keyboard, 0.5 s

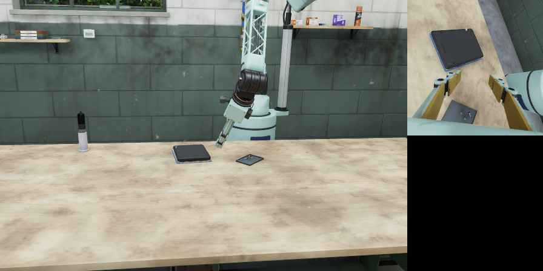R 96 482 1563, -28 82 49, 35 -39 85, 90. Base. Camera 580, 0 29 96, 100 -2 0

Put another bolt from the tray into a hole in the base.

> d68 f11 s16 k3 q8 j18
